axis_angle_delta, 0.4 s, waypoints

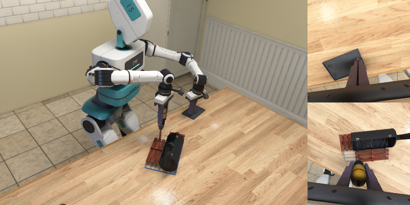R 446 -204 189, -1 0 -100, 0 -100 0, 36. L 481 157 41, -15 6 -99, -41 -91 0, 2. Base. Camera 935 -1310 1094, -37 75 -55, 88 48 6

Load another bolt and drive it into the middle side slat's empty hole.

right position: 0.0 0.0 -0.1; rotation: 0.22 -0.94 -0.28 0.4; gripper: 2.6
left position: -1.0 -2.5 1.9; rotation: -0.06 -0.09 -0.99 24.9; gripper: 0.0
base: 0.0 0.0 0.0
